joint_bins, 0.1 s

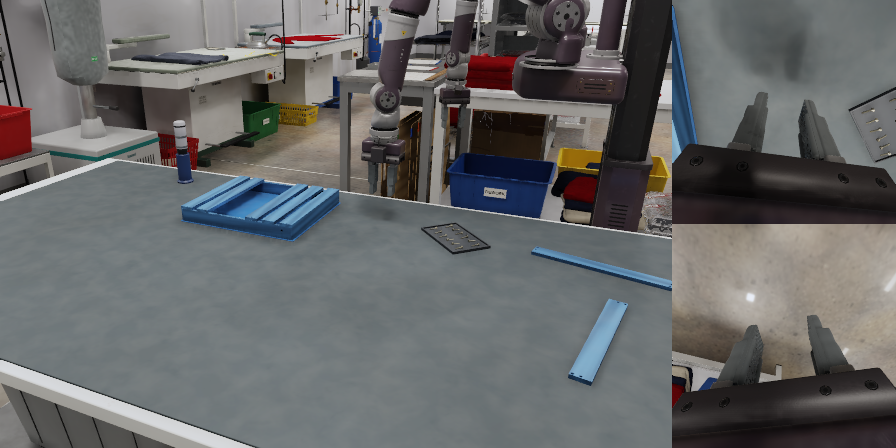R joints 24 50 25 98 2 6 34, 379 -329 101, 0 0 -100, 87 50 0, 50. L joints 28 53 28 86 1 12 61, 392 369 81, 1 0 -100, -100 0 -1, 36. Torso joints 816. Base. Camera -35 1622 532, 37 -85 -38, -92 -40 0

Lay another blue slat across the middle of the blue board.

128 128 128 128 129 128 127 135 128 128 128 128 128 128 128 97 128 120 128 128
